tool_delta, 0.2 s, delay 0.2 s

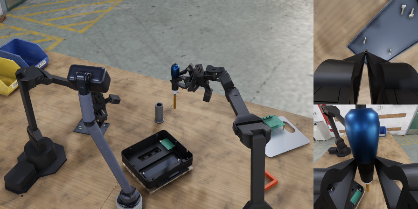R 57 937 1319, -89 33 32, 34 1 94, 29. L -290 1246 1390, 2 100 -4, -47 5 88, 2. Camera 1282, -1 63 78, 100 2 0

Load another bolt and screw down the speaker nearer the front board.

R500500500500500500495 L452460476533501457498
